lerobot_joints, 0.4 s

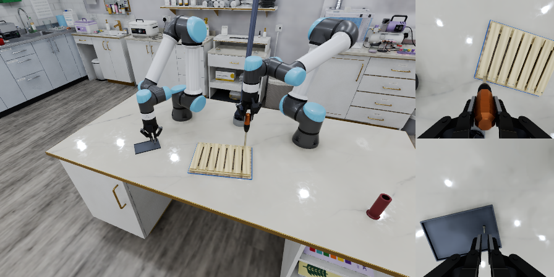R joints -21 -3 142 139 90 -52, 421 -414 51, 0 1 -100, -51 86 1, 10. L joints 37 -16 122 107 91 -114, 271 101 223, 1 0 -100, 50 -87 0, 29. Camera 1223 292 805, -73 -32 -60, -39 92 -3
{"right_j1.pos": -21.0, "right_j2.pos": -3.2, "right_j3.pos": 142.1, "right_j4.pos": 138.7, "right_j5.pos": 89.7, "right_j6.pos": -51.5, "right_grip.pos": 12, "left_j1.pos": 36.6, "left_j2.pos": -16.4, "left_j3.pos": 122.4, "left_j4.pos": 106.6, "left_j5.pos": 90.9, "left_j6.pos": -113.6, "left_grip.pos": 34}

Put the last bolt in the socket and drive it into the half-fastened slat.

{"right_j1.pos": -20.8, "right_j2.pos": -3.1, "right_j3.pos": 142.0, "right_j4.pos": 138.8, "right_j5.pos": 89.8, "right_j6.pos": -51.5, "right_grip.pos": 12, "left_j1.pos": 39.7, "left_j2.pos": -13.7, "left_j3.pos": 119.9, "left_j4.pos": 111.0, "left_j5.pos": 89.2, "left_j6.pos": -110.4, "left_grip.pos": 12}
